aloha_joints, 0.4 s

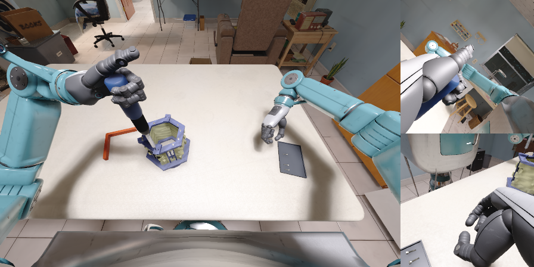R joints 78 39 -75 62 115 -111 -74, 432 -278 87, -53 -20 -83, -38 92 2, 4, tips 17 33 106, 18 61 108, 6 43 74. L joints 39 42 -11 123 134 -70 44, 321 112 378, -77 -63 1, -63 77 1, 0, tips 66 -95 80, 22 -46 80, 5 -39 76. Torso joints 241. Base. Head 0 55. Camera 168 0 523, 57 0 -82, 0 -100 0
[0.681, 0.732, -0.199, 2.146, 2.347, -1.228, 0.772, 0.00, 0.066, -0.095, 0.080, 0.022, -0.046, 0.080, 0.005, -0.039, 0.076, 1.354, 0.679, -1.316, 1.083, 2.012, -1.929, -1.296, 0.04, 0.017, 0.033, 0.106, 0.018, 0.061, 0.108, 0.006, 0.043, 0.074, 0.241, 0.000, 0.000, 0.000, 0.002, 0.961]

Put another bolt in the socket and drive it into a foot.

[0.685, 0.733, -0.200, 2.146, 2.345, -1.229, 0.772, 0.00, 0.064, -0.096, 0.080, 0.022, -0.046, 0.076, 0.005, -0.041, 0.071, 1.331, 0.796, -1.381, 1.241, 1.855, -1.854, -1.820, 0.04, 0.017, 0.033, 0.106, 0.018, 0.061, 0.108, 0.006, 0.044, 0.074, 0.241, 0.000, 0.000, 0.000, 0.002, 0.961]
